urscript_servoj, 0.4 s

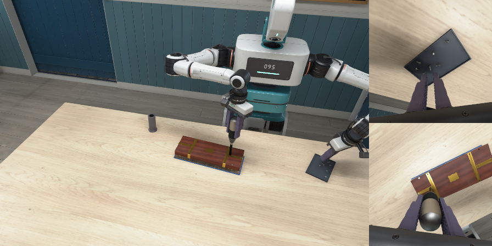R joints 102 34 -90 106 -78 94 112, 423 -120 186, -1 1 -100, -65 -76 -1, 37. L joints 70 71 -79 109 -79 91 72, 336 310 47, -29 -19 -94, 57 -82 0, 14. Torso joints 295. Base. Camera 1331 -130 938, -76 -17 -62, -22 97 0
servoj([1.7883, 0.6004, -1.5624, 1.8417, -1.3561, 1.6436, 1.9598]) # right
rq_move(181) # right
servoj([1.2252, 1.2432, -1.3850, 1.9059, -1.3837, 1.5814, 1.2480]) # left
rq_move(227) # left
set_torso([0.295])
set_base([0.000, 0.000, 0.0000])

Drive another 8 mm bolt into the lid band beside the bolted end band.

servoj([1.7778, 0.6023, -1.5683, 1.8469, -1.3672, 1.6338, 1.9606]) # right
rq_move(255) # right
servoj([1.2252, 1.2425, -1.3850, 1.9047, -1.3834, 1.5818, 1.2479]) # left
set_base([0.000, 0.000, 0.0002])
